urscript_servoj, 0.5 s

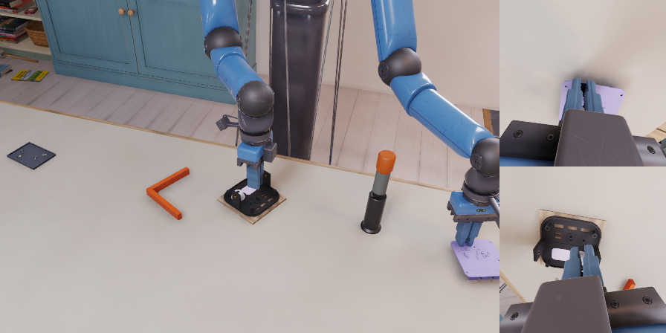R joints -33 21 80 0 -100 -52, 490 48 94, 0 1 -100, 100 -9 0, 8. L joints 39 22 67 -1 -86 160, 464 531 32, 2 5 -100, -31 95 4, 8. Torso joints 716. Base. Camera 1292 293 807, -74 -24 -62, -31 95 0
servoj([-0.5699, 0.3686, 1.3880, 0.0036, -1.7442, -0.9089]) # right
rq_move(235) # right
servoj([0.6755, 0.3793, 1.1750, -0.0253, -1.5059, 2.7854]) # left
rq_move(234) # left
set_torso([0.716])
set_base([0.000, 0.000, 0.0000])

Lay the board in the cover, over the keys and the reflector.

servoj([-0.5628, 0.3343, 1.4426, 0.0036, -1.7639, -0.8723]) # right
rq_move(231) # right
servoj([0.6750, 0.3774, 1.1907, -0.0256, -1.5198, 2.7857]) # left
rq_move(242) # left
set_base([0.000, 0.000, -0.0001])
